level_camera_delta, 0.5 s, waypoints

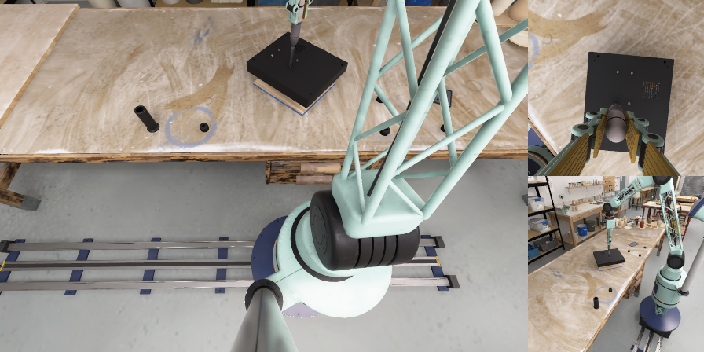R 106 360 729, -1 100 1, 70 -1 71, 31. Base. Head -26 65. Camera 653, 0 91 42, 100 0 0

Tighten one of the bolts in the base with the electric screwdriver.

R500506500500500500469
